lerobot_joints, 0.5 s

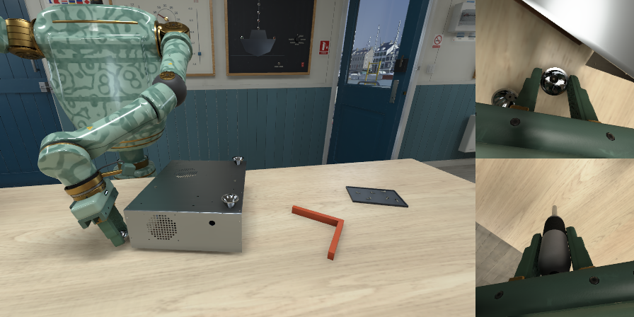R joints 112 54 -99 114 -116 109 58, 430 -244 330, 1 0 -100, 54 84 0, 31. L joints 66 5 -88 49 89 -102 -1, 522 116 23, -3 28 -96, 99 12 0, 35. Torso joints 363. Base. Camera 979 330 364, -93 13 -35, 15 99 -1
{"right_j1.pos": 111.6, "right_j2.pos": 54.0, "right_j3.pos": -99.0, "right_j4.pos": 114.4, "right_j5.pos": -115.6, "right_j6.pos": 109.0, "right_j7.pos": 57.5, "right_grip.pos": 29, "left_j1.pos": 65.9, "left_j2.pos": 4.7, "left_j3.pos": -87.8, "left_j4.pos": 49.3, "left_j5.pos": 89.0, "left_j6.pos": -101.8, "left_j7.pos": -1.3, "left_grip.pos": 32, "t1.pos": 363.5, "forward.pos": 0.0, "left.pos": 0.0, "turn_left.pos": 0.0}

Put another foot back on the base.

{"right_j1.pos": 111.7, "right_j2.pos": 54.0, "right_j3.pos": -99.0, "right_j4.pos": 114.4, "right_j5.pos": -115.6, "right_j6.pos": 109.1, "right_j7.pos": 57.5, "right_grip.pos": 0, "left_j1.pos": 66.8, "left_j2.pos": 5.8, "left_j3.pos": -87.6, "left_j4.pos": 51.8, "left_j5.pos": 90.1, "left_j6.pos": -103.8, "left_j7.pos": 0.5, "left_grip.pos": 27, "t1.pos": 363.7, "forward.pos": 0.0, "left.pos": -0.2, "turn_left.pos": 0.0}
